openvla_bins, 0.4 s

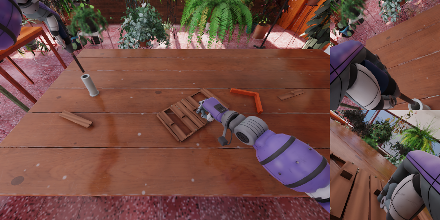R 153 8 584, -27 18 95, -42 -91 5, 0, tips 21 44 81, 18 47 124, 6 44 75, -10 40 66. L -383 -258 501, 3 66 75, 26 72 -64, 27, tips 15 -27 124, 22 -70 125, 4 -68 124, -12 -65 121. Base. Head 0 50. Camera 479, 0 -64 -77

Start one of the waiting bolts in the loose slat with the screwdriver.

128 128 128 128 128 128 0 128 128 128 128 128 128 128 128 128 128 128 128 139 129 124 128 132 133 33 128 128 128 128 128 128 128 128 128 128 128 128 128 128 128 128 128
